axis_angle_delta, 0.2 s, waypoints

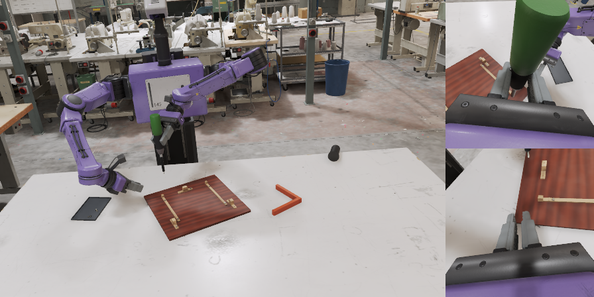R 533 -183 830, -41 66 -63, 86 50 -3, 13. L 507 -78 998, 68 -54 -49, -62 -78 0, 31. Base. Camera 1825 -63 1562, -89 15 -43, 20 98 -7

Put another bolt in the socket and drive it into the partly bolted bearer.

right position: 1.2 -5.0 -0.5; rotation: -0.85 -0.38 -0.36 12.7
left position: 1.1 3.8 -3.3; rotation: -0.01 -0.02 -1.00 8.8; gripper: 0.0
base: 0.0 0.0 0.0
